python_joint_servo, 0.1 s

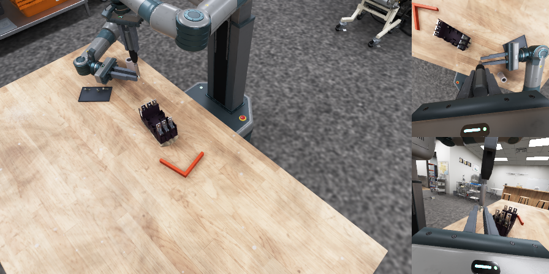R joints 37 16 -40 66 -57 93 -91, 522 25 150, -50 86 0, 86 50 0, 17. L joints 94 22 -85 112 96 -94 -60, 514 37 307, -1 0 -100, 50 -87 0, 29. Torso joints 752. Base. Camera 1005 968 1083, -41 -42 -81, -72 70 0
right.servo_j([0.642, 0.272, -0.694, 1.152, -0.995, 1.626, -1.593])
right.gripper.move(0.017)
left.servo_j([1.643, 0.391, -1.490, 1.954, 1.679, -1.642, -1.052])
left.gripper.move(0.029)
torso.move(0.752)
base.move(0.000, 0.000, 0.000)

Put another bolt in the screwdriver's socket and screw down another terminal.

right.servo_j([0.694, 0.324, -0.710, 1.126, -1.029, 1.653, -1.566])
right.gripper.move(0.036)
left.servo_j([1.661, 0.402, -1.477, 1.953, 1.703, -1.656, -1.034])
left.gripper.move(0.000)
